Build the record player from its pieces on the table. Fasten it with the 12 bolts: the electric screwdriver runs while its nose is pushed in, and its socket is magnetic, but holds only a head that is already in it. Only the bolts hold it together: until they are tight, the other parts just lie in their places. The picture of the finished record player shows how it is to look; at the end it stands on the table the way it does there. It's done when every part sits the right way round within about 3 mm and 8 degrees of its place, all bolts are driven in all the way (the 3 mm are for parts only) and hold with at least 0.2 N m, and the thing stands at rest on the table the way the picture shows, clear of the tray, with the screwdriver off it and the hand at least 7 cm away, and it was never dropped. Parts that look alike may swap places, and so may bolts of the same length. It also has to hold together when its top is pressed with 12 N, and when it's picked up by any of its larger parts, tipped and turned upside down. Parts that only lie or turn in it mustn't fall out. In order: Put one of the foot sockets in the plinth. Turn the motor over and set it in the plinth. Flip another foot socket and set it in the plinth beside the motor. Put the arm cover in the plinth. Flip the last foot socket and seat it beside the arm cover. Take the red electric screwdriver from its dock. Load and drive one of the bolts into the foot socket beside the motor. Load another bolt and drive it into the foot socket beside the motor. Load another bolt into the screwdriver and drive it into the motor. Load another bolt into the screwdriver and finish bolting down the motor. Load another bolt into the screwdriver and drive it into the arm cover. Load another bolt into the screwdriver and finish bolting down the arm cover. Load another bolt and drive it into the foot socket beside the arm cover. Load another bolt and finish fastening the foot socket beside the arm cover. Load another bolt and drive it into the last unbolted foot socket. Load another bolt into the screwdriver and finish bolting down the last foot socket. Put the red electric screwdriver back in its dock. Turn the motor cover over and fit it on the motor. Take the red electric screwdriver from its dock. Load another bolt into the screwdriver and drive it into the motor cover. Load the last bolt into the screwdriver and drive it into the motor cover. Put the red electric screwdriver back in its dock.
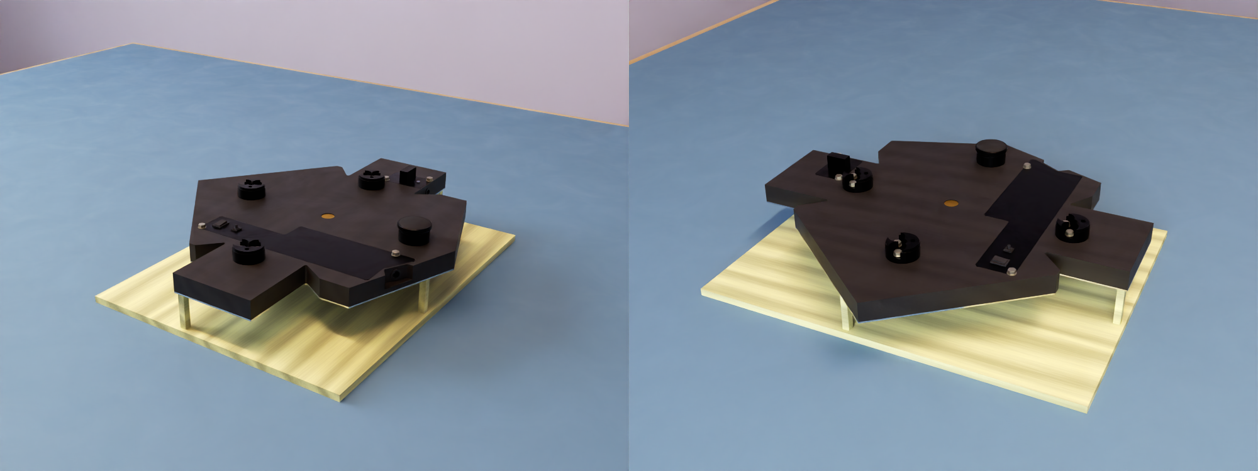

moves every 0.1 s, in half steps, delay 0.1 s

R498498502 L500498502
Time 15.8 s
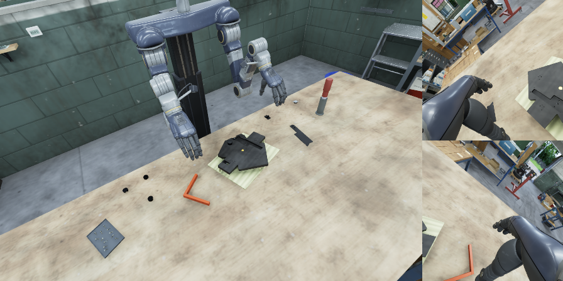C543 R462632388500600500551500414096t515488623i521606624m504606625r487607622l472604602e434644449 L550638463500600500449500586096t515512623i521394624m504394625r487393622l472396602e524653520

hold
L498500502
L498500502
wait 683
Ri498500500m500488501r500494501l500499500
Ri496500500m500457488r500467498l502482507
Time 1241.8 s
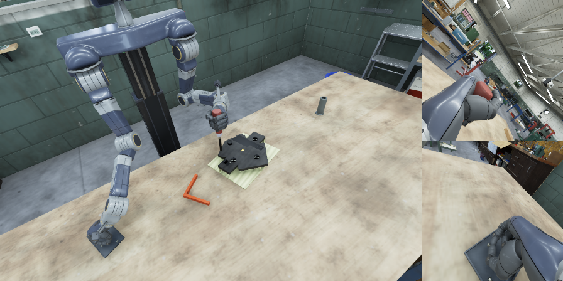C543 R360706329495596471401498513000t518538605i520551607m506545562r490543556l478542551e383649418 L477620403430491429428512569000t536436603i520465573m505466573r491470569l480472567e443653510

R501480504500498500500 L494500485503502506500
R505468505496496501500 L491502467506506511500
R509456507490492501500 L488506449509508517500
R516450512484484504500 L484510432511508523500
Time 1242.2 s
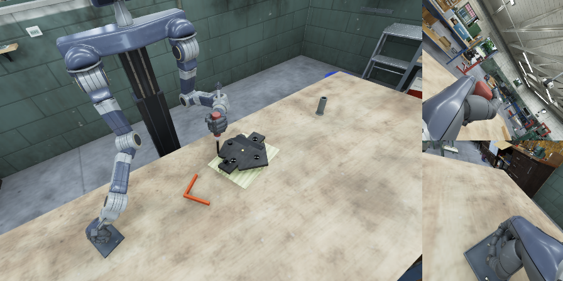C543 R362699329495594467400498509000t518538605i520551607m506545562r490543556l478542551e382651422 L476621395428487431431504572000t536436603i520465573m505466573r491470569l480472567e447654507

R521452521479478507500 L480512418512510529500
R524458527475474508500 L477510410513510530500
R528462526471472506500 L478506406515510532500
R530466528471472506500 L478504406515512532500
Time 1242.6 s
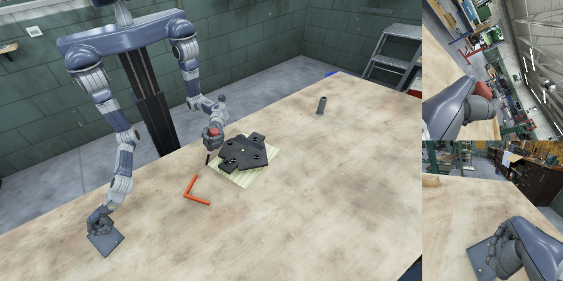C543 R367689333498586450401493491000t518538605i520551607m506545562r490543556l478542551e373655437 L471623376427476436439481577000t536436603i520465573m505466573r491470569l480472567e458656495

R531468530471472506500 L476506406515512530500
R535474531473474506500 L476506408517510530500
R541480532477478505500 L475504413517510532500
R546488536481482505500 L478504420515510530500
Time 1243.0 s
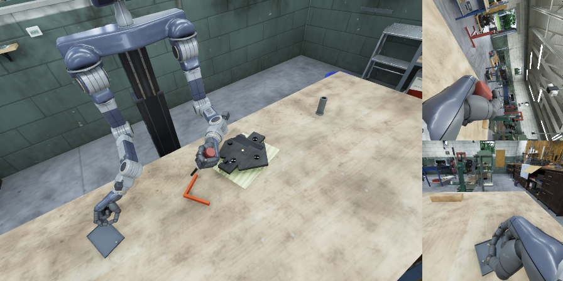C543 R376683339506575434405484474000t518538605i520551607m506545562r490543556l478542551e361655449 L466624355429464440453460579000t536436603i520465573m505466573r491470569l480472567e467653479

R552494539484484504500 L481504428512508527500
R556496540486486504500 L488500445509506519500i500493479
R557496542486486502500 L493498465508504513500
R557496542486488502500 L497498482505502507500
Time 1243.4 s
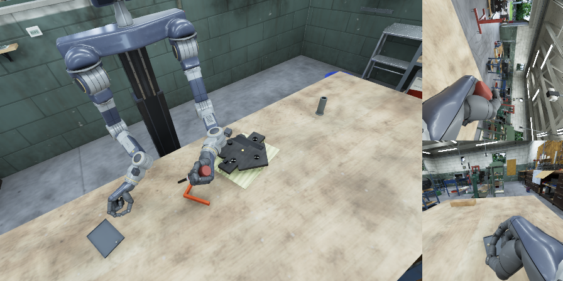C543 R388682347512567427409478466000t518538605i520551607m506545562r490543556l478542551e355654452 L463624342432457441465449578000t536436603i519465573m505466573r491471569l480472567e470649468

R554496540486488504500 L499496494
R554498540486486504500
R553500543488486504500 L500498502
R554502540488488504500 L500498502502500500500
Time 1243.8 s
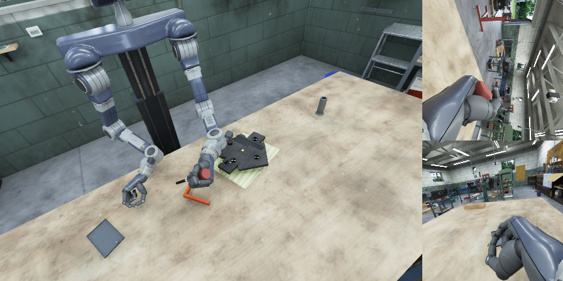C543 R400681356517560422413472459000t518538605i520551607m506545562r490543556l478542551e352654452 L463624341432456441466448578000t536436603i519465573m505466573r491471569l480472567e471648467

R556502540486488502500
R558502538486488502500 Lt497490494i501493479
R558502538486488504500 Ll499489481
R558500536488486504500
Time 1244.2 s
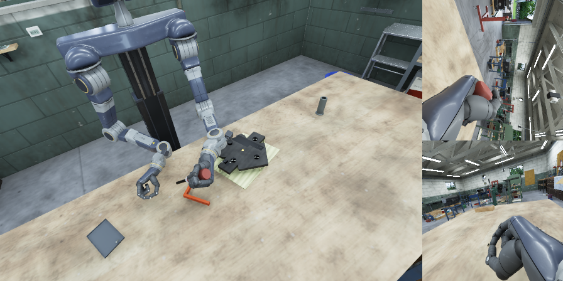C543 R414682364523552418418465455000t518538605i520551607m506545562r490543556l478542551e354654448 L463624341432457441466448578000t536436603i520465573m505466573r491471569l480472567e471648467

R556500536488486502500
R549498533488488502500
R543498532490490503500 Ll498489481
R534498527492492503500 L498498502
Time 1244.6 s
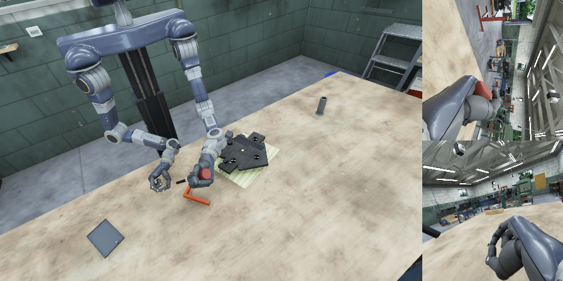C543 R425681372530546416423460451000t518538605i520551607m506545562r490543556l478542551e358655445 L463624341432457441466448578000t536436603i520465573m505466573r491470569l480472567e471648467

R523500517494494501500 Lt498490494
R511500508
R503500506
hold
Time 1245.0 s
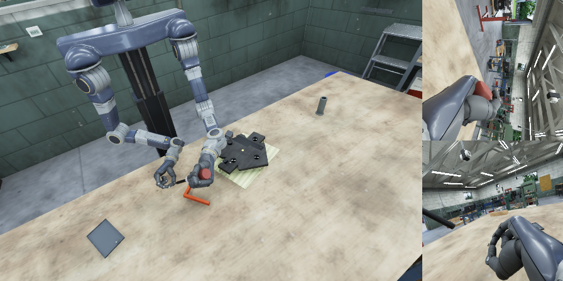C543 R429681374532544416424458450000t518538605i520551607m506545562r490543556l478542551e359655444 L463624341432457441466448578000t536437603i520465573m505466573r491471569l480472567e471648467

hold
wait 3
Ri500496498
hold
hold
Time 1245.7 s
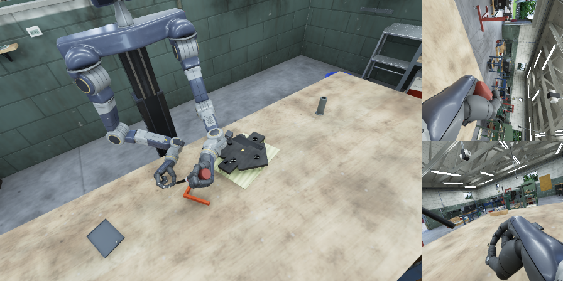C543 R428681374532544416424458450000t518538605i519551607m506545562r490543556l478542551e359655444 L463624341432457441466448578000t536437603i520465573m505466573r491471569l480472567e471648467

Ll498489482
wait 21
Lr499488477
hold
hold
hold
hold
hold
R500496500498500500500
R506490499496502503500 L500500502504496497500r498488477
R514482496496504503500 L500500500509492495500
R523472493493506505500 L499502496513488492500
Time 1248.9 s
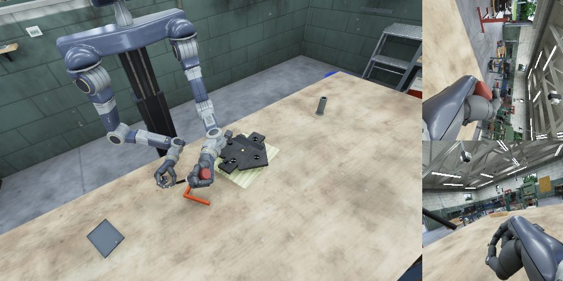C543 R430679373530543415424456452000t518538605i519551607m506545562r490543556l478542551e361655443 L463624341433460438463446575000t536437603i520465573m505466573r491471569l480472567e471648468

R530464487491508505500 L501502496513486492500
R536458487489510506500 L500504498511488494500l498489481
R537460489489508506500 L500500500508492497500t498490493
R529470492493506505500
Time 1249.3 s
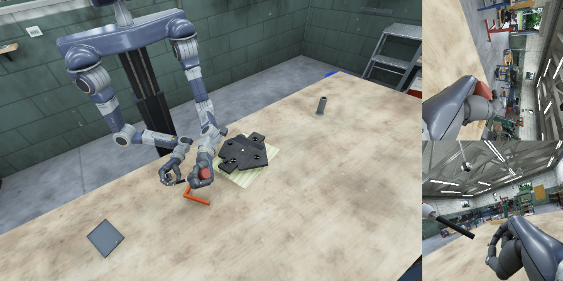C543 R437671370522537410423449460000t518538605i519551607m506545562r490543556l478542551e372655439 L464626340437467430454442568000t536437603i520465573m505466572r491471569l480472567e471649468

R519478493496504503500 L500496502502498498500
R509486495
R502492498 L498498500502500500500
hold
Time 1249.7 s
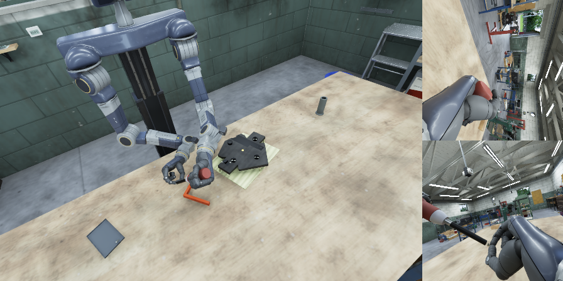C543 R440668369520536409423448462000t518538605i519551607m506545562r490543556l478542551e375655438 L464626340437468429453442567000t536436602i520465573m505466572r491471569l480472567e470649468

Lm499490479
L498498502
R500498502
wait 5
Lm500490479
hold
hold
hold
Rt500505498
hold
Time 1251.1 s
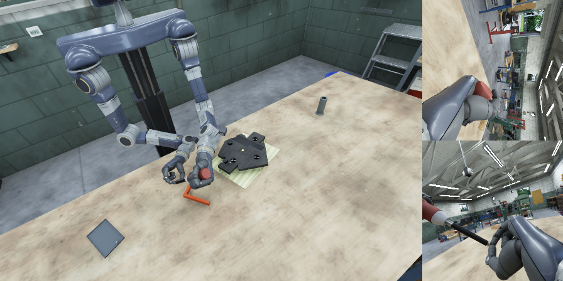C543 R440668368520536409423448462000t518538606i519551607m506545562r490543556l478542551e375655438 L464626340437468429454442567000t536436602i520465573m505466572r491471569l480472567e470649468

hold
hold
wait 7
R498496502
hold
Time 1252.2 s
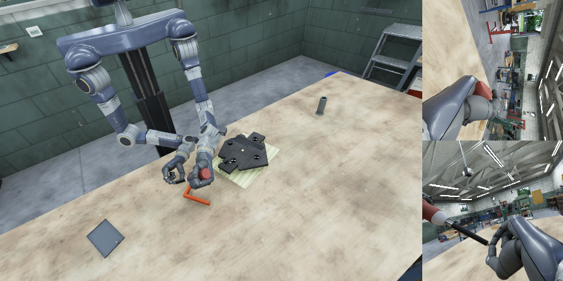C543 R440667368520536409423448462000t518539606i519551607m506545562r490543556l478542551e375655438 L464626340437468429454442567000t536436602i520465573m505466572r491471569l480472567e470649468

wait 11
Lr499488477
hold
hold
Lm500490480
hold
R500496500
hold
R498496502 Lr498488477
hold
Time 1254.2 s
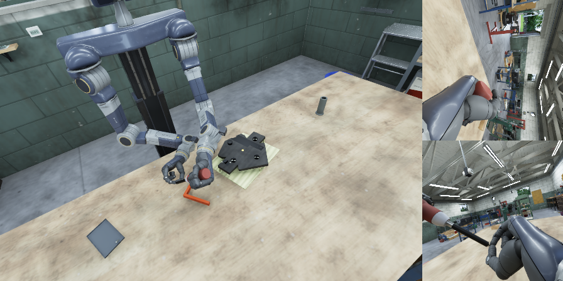C543 R440667368520536409423448462000t518539606i519551607m506545562r490543556l478542551e375655438 L464626340437468429454442567000t536436602i520465573m506466573r491471569l480472567e470649468

hold
hold
hold
hold
hold
Lm499490480
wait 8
Lm500490480
hold
hold
R498500502
hold
hold
Lt497490495
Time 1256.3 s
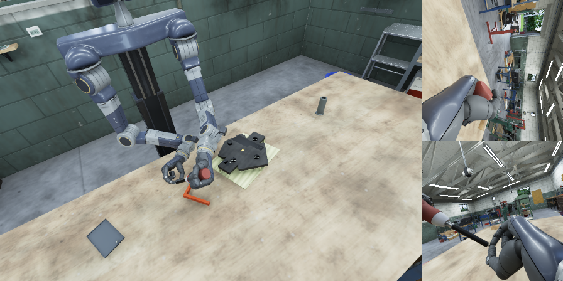C543 R440667369520536409423448462000t518539606i519551607m506545562r490543556l478542551e375655438 L464626340437468429454442567000t536436603i520465573m505466573r491471569l480472567e470649468

hold
Li501493480
hold
hold
hold
hold
Lt498489493
hold
hold
hold
hold
Ll498489482
hold
Lt497489492
hold
hold
hold
hold
Lt498490494
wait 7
Lr499488477
hold
hold
hold
hold
hold
R500496502
R502494500 Lr498488477
R504494499
hold
hold
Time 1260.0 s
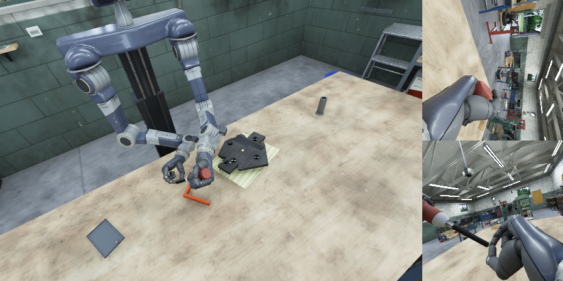C543 R441667368520536409423448462000t517539606i519551608m506545562r490543556l478542551e376655438 L464625340437468429453442567000t536436603i520465573m506466573r491471569l480472567e470649468

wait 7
Ll497489481
hold
hold
R498498502 Ll498489481
R496500503
R494502503
R493506505
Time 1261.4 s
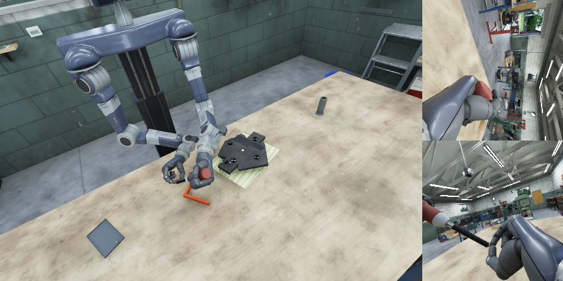C543 R440667368520536409423448462000t517539606i519551608m506545562r490543556l478542551e375655438 L464626340437468429454442567000t536436603i520465573m506466573r491471569l480472567e470649468

Li500493480
R496502503
hold
hold
hold
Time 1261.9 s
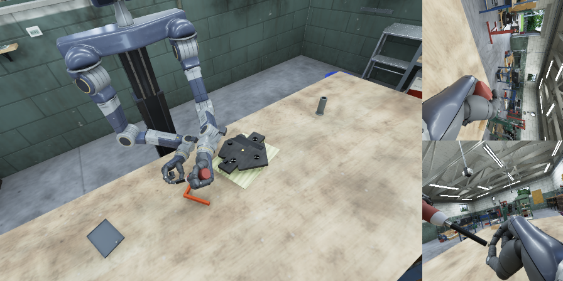C543 R440668369520536409423448462000t517539606i519551608m506545562r490543556l478542551e375655438 L464626340437468429454442567000t536436603i520465573m505466573r491471569l480472567e470649468

hold
Lm499490480
hold
hold
hold
Lt498490494
Li501493480
Lm500490480l499489481
hold
hold
hold
Ll498489481
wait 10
Lr499488477
hold
hold
R500498502
R502496502
R504494501
hold
hold
